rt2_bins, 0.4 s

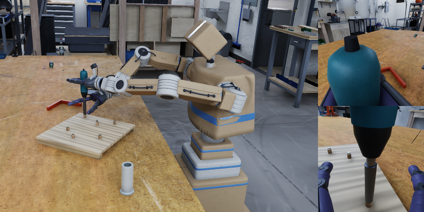R 690 -17 847, 80 56 -21, 57 -82 0, 126, tips 0 -75 146, 0 74 147. L 703 -85 968, 67 -74 -8, -74 -68 1, 0, tips 0 -23 143, 0 -30 157. Base. Camera 707 1523 1440, -24 -91 -35, -97 23 5

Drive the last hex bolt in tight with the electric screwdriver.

0 128 128 128 128 128 128 0 128 128 128 128 128 128 128 128 140 128 128 128 255 128 128 128 128 128 128 128 128 128
